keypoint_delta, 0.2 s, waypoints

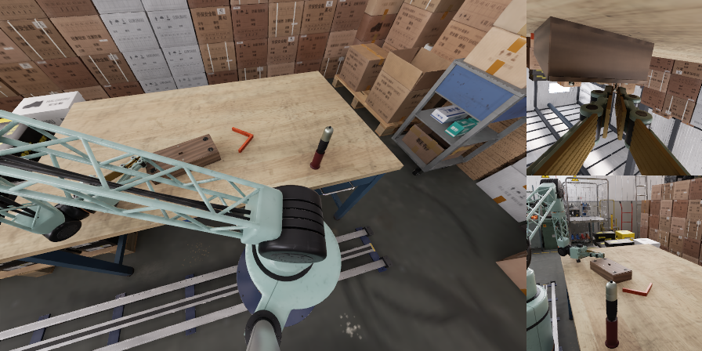R -516 579 492, 50 1 86, -86 2 50, 6. Base. Camera 668, 0 82 57, 100 0 0

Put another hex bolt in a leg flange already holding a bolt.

R501502499495500502503499497 B500500500
